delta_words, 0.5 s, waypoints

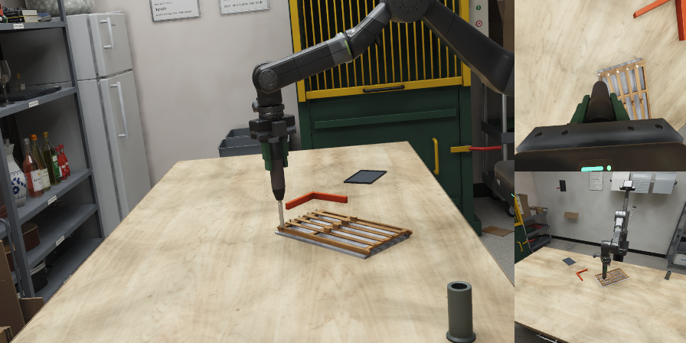R 10 362 1555, 0 100 -2, 88 1 47, 36. Base. Camera 1312, -3 24 97, 99 11 0

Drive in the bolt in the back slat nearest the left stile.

R up 3 away 3 tipaway 0 close 10 B500500500
